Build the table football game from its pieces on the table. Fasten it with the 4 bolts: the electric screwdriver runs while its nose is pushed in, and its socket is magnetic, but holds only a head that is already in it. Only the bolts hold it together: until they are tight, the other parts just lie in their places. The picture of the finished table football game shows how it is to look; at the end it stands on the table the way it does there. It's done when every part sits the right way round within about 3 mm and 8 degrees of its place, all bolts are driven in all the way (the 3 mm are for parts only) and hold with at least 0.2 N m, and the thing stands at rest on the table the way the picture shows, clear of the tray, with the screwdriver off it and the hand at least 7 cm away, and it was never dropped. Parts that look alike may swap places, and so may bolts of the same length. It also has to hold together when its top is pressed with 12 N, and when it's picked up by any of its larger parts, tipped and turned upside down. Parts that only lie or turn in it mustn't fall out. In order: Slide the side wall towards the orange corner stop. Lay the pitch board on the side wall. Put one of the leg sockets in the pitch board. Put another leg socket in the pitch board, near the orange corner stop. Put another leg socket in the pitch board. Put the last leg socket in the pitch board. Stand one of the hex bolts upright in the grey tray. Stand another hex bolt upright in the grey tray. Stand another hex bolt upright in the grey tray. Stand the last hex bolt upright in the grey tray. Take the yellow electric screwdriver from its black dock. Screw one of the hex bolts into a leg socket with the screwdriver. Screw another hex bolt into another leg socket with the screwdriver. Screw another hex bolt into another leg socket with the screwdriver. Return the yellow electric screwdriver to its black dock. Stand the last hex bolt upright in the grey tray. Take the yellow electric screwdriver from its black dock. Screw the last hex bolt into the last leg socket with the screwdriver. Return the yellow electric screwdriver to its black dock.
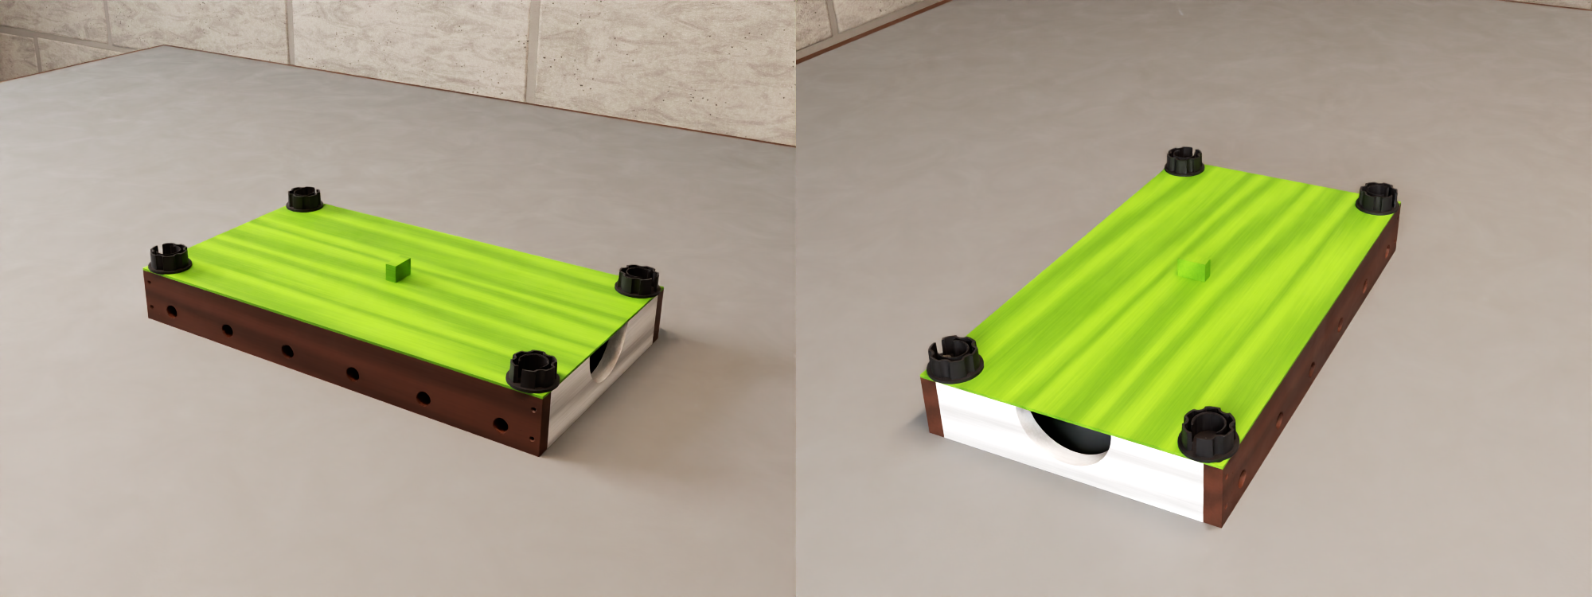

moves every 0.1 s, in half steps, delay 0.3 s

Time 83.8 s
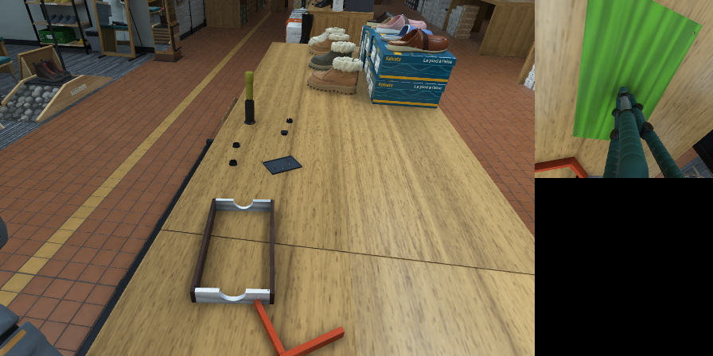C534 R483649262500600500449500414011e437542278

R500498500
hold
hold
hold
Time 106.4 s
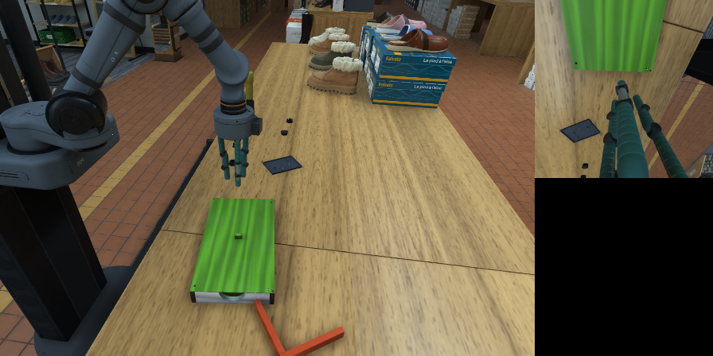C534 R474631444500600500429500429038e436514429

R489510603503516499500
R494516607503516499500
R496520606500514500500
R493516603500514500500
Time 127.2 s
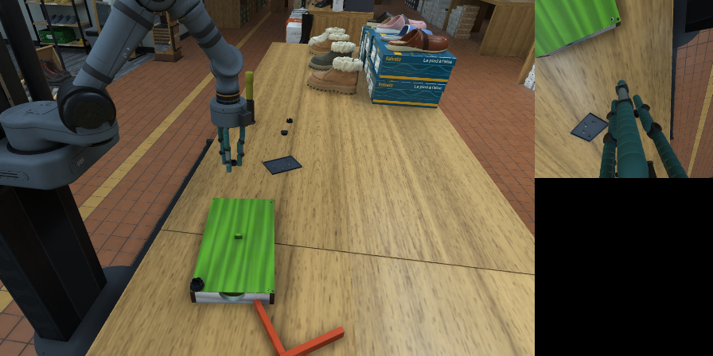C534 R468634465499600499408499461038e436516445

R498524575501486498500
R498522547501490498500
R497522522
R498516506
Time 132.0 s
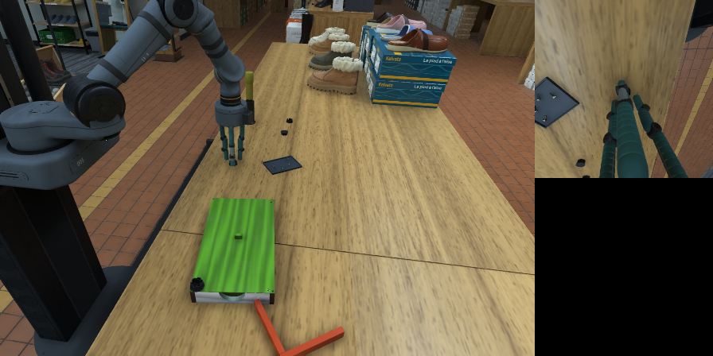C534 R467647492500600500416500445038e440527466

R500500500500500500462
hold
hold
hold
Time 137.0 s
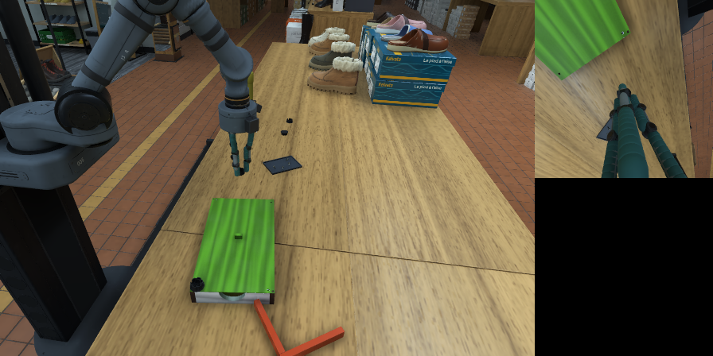C534 R477631451500600501401500483023e438515437

R524496396498530499500
R524494396498530499500
R523498398500530500500
R523502400500530500500
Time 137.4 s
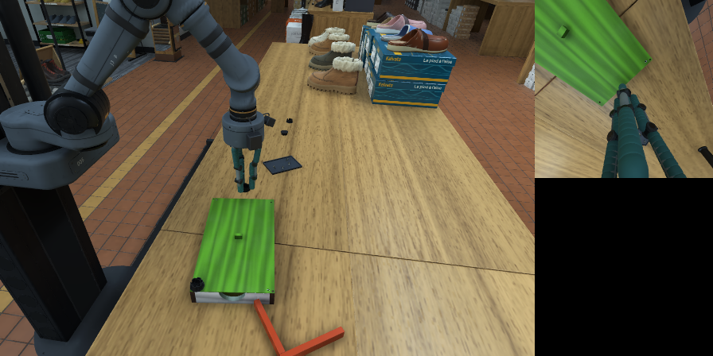C534 R482630429500600501400500507023e440515423

R522502398498532499500
R522500396498532499500e507522437
R525500395498530499500
R525500395498530499500
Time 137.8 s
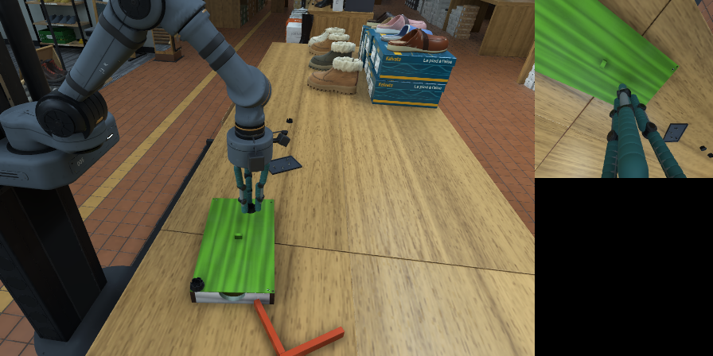C534 R487630407500600501404499529023e442517410

R525500395500530500500
R522500396498530499500
R520500395499530497500
R522502404499528497500
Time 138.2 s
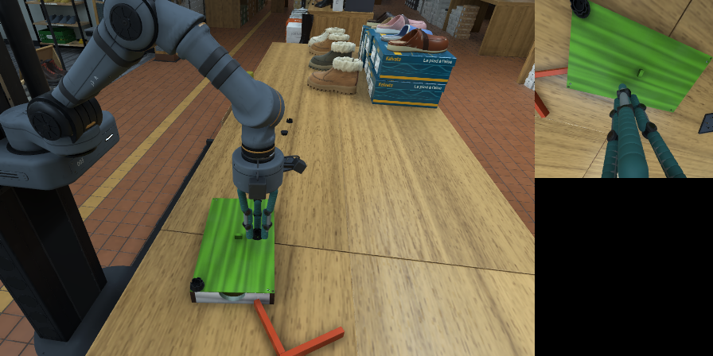C534 R492630384499600501414499551023e444523397

R519512426498520499500
R512524454498512499500
R507530477498506499500
R504528493
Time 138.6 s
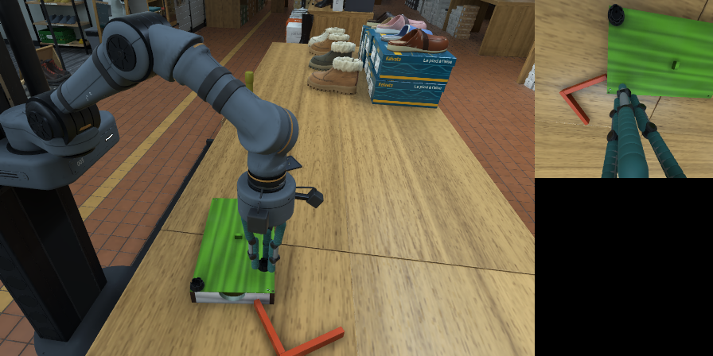C534 R496630362500600501427499568023e447531384

R502516501498502499500
hold
hold
R500500500
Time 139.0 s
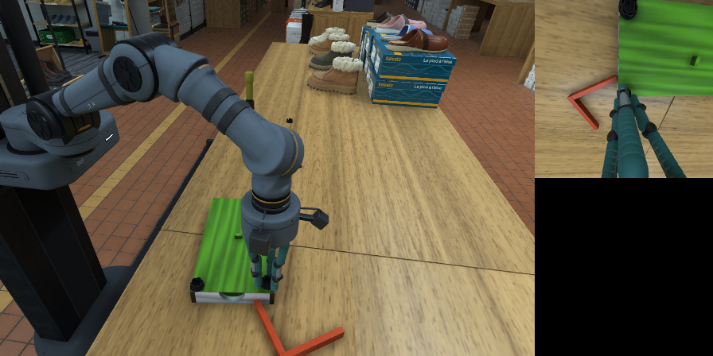C534 R498636358499600501429499571023e449538380

hold
hold
hold
hold
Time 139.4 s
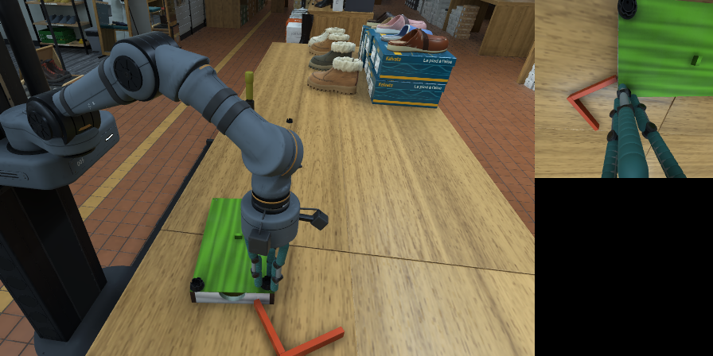C534 R498636358499600500430500571023e449538381

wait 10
R503506499
R503512497
R503512497
R501508498
R500504500
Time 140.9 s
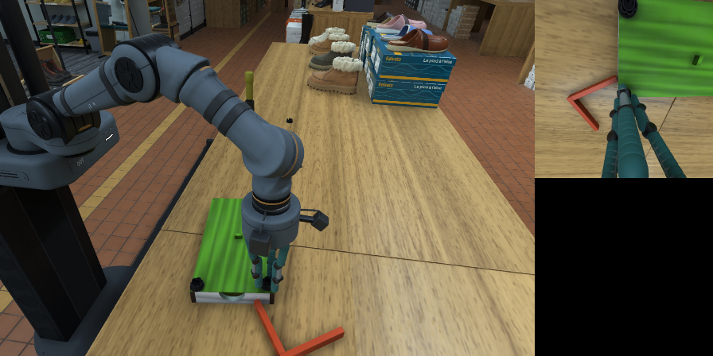C534 R498637358499600500430500571023e450538381

R498504499
hold
hold
hold
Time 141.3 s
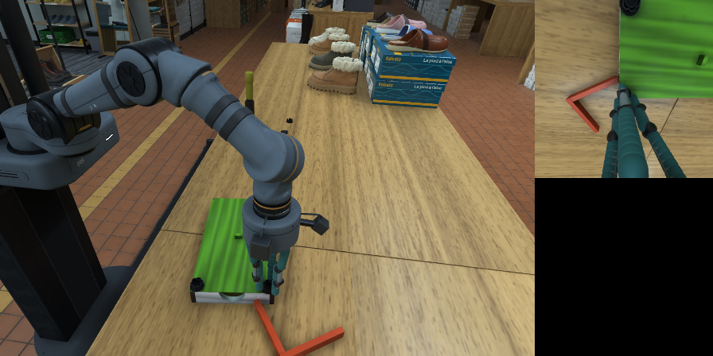C534 R498638357500600500430500571023e450540380

hold
hold
hold
hold
hold
R500502500
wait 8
R499502502
R499500504499498502500
hold
R501504503
hold
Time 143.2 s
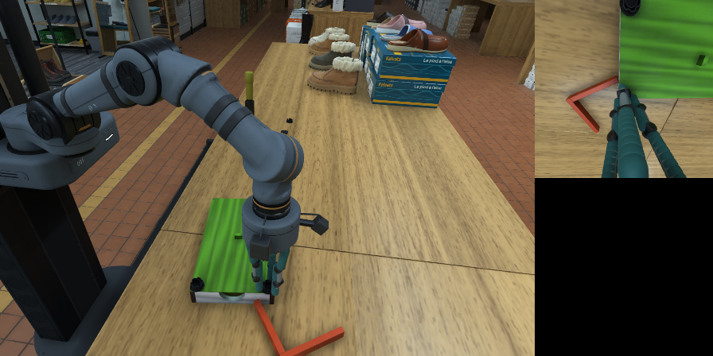C534 R498638357500600500430500571023e450539380

hold
hold
hold
hold
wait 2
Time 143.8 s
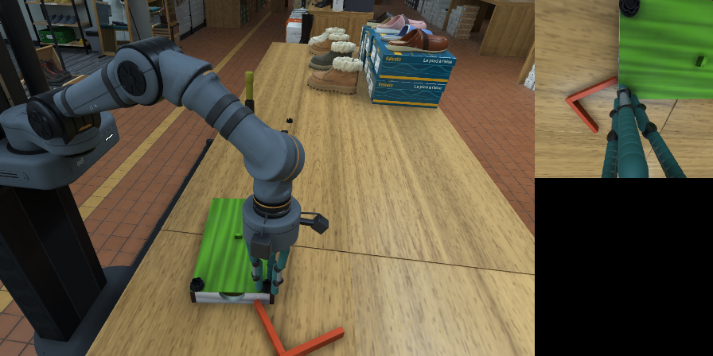C534 R498638358499600499429500571023e450539381

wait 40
R502504501500500500514
R502504501500500500512
hold
hold
R500498500
R500488500
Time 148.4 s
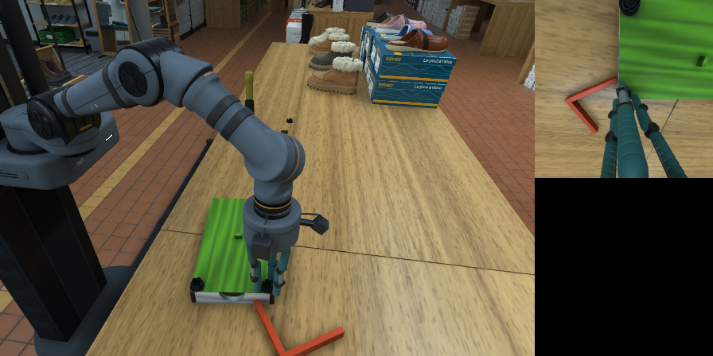C534 R498639358499600499429500571035e451540381

R501476504500500500503
R503466524500492500500
R504462547500482500500
R506474575500472500500
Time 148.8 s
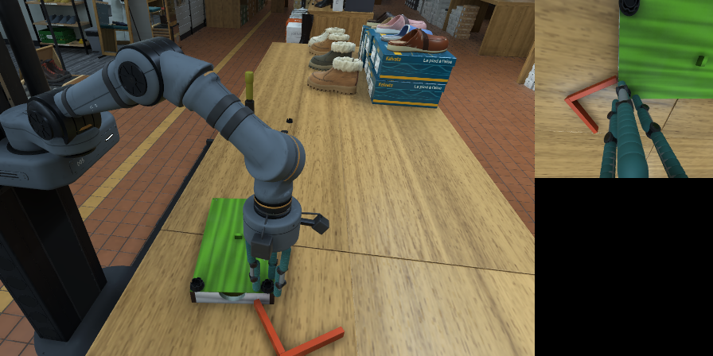C534 R498638358499600499429500571035e450539381

R504492594501466503500
R504502602501464503500
R504504602500464500500
R505502598500464500500
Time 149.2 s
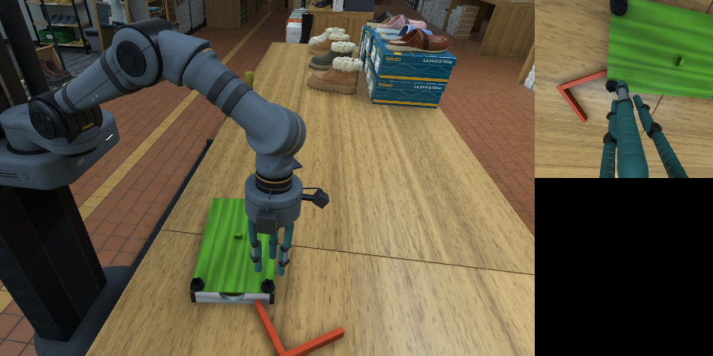C534 R499631367500600499421500562038e449533387

R507498599502464501500
R509498599502464501500
R508498601502464501500e505500552
R508498601502464501500
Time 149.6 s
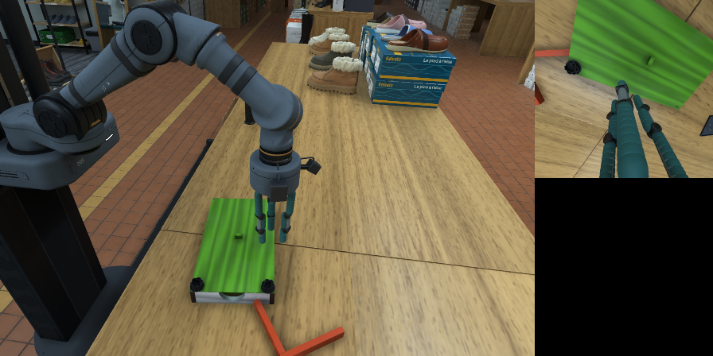C534 R500632389499600499408500538038e450528400

R511498598502464501500
R513500600502464501500
R511500600500464500500
R509498599500464500500
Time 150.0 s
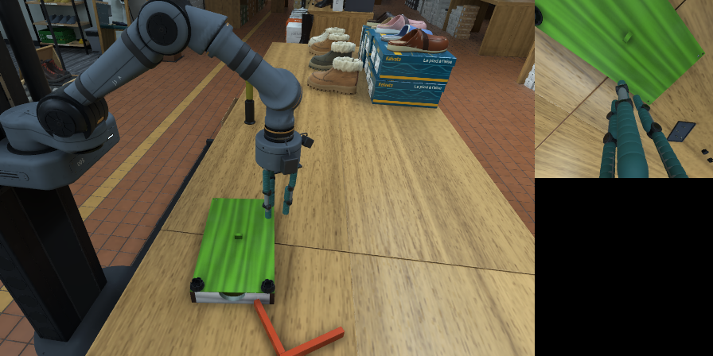C534 R502631411499600499401499512038e451528412

R506500600502464501500
R506506602502464501500
R503510604502464501500
R503512604500466500500
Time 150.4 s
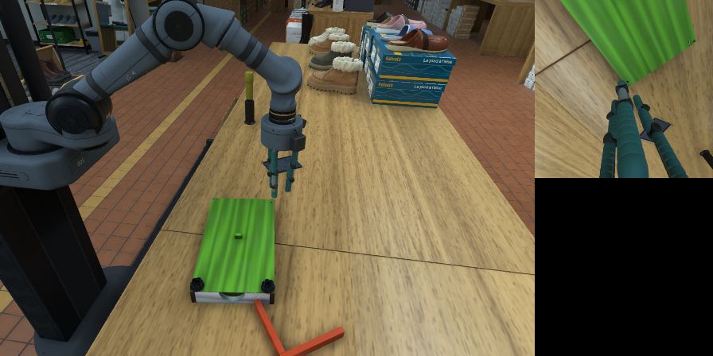C534 R504631432499600499401499484038e453529425

R504516600500466500500
R506518600503464499500
R511520598503464499500
R509522597502466501500
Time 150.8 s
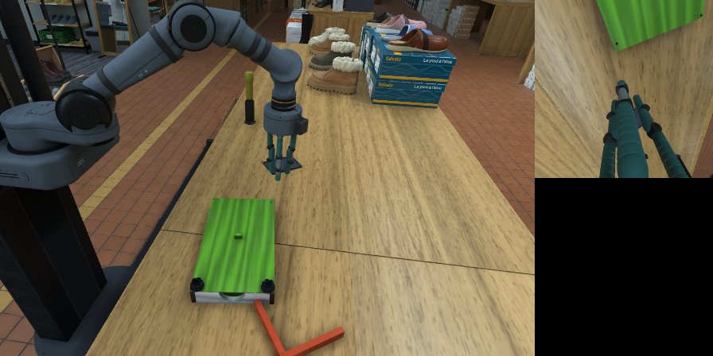C534 R505633455499600499409498459038e455533439

R506524594500466500500
R504522587501468498500
R506520575503472499500
R505514556503478499500
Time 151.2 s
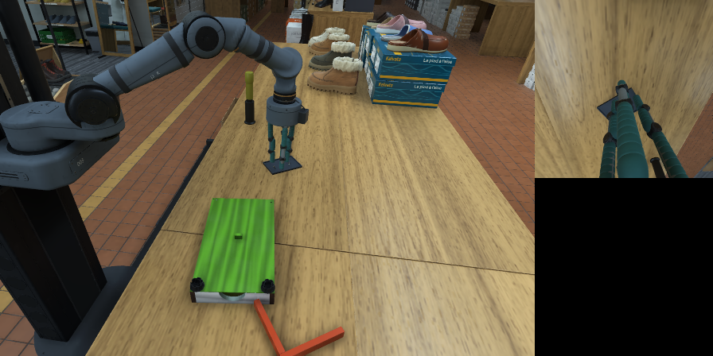C534 R507637476498600500423498436038e458541454

R503510537501486498500
R503504518501494498500
hold
hold
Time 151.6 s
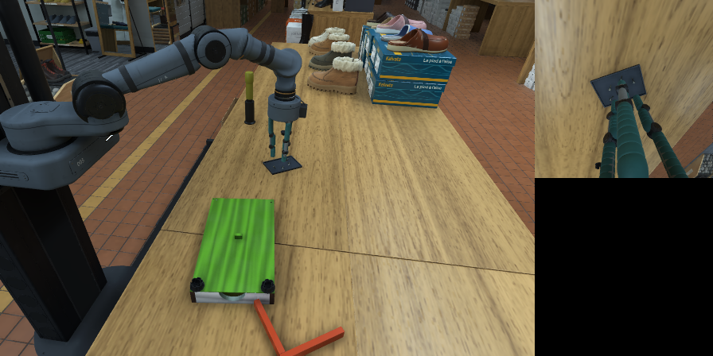C534 R507641492498600500438499421038e459550466

hold
hold
hold
B500504500
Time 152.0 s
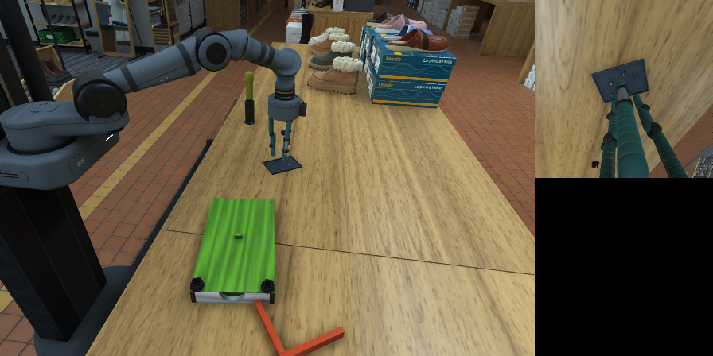C534 R508642494499600500440499420038e459552467

B500512500
B500523500
B500534500
B500544500
B500552500
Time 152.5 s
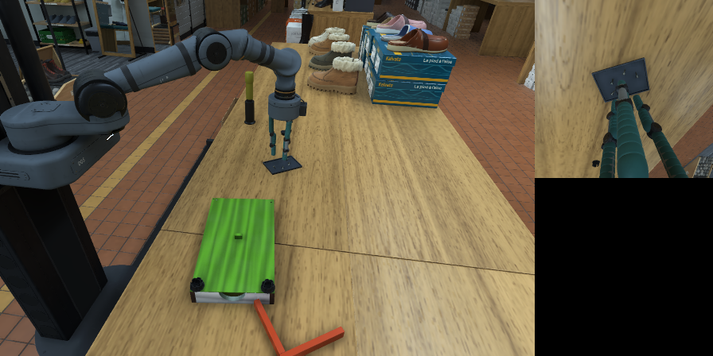C534 R508641496499600500440500420038e459552469

B501559500
B501564500
B500567501
B500567501
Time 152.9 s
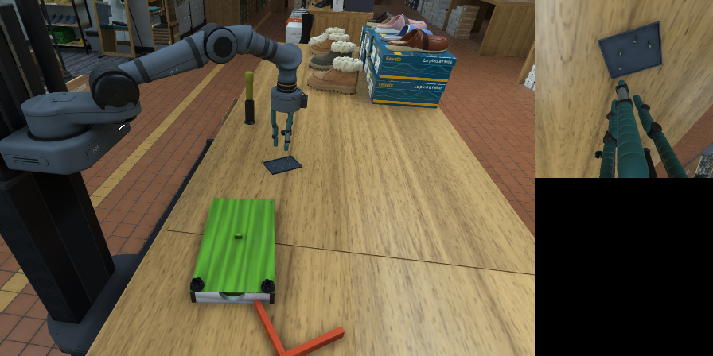C534 R510641514499600500440500420038e461551487

B500566500
B500564500
B501559500
B501552500
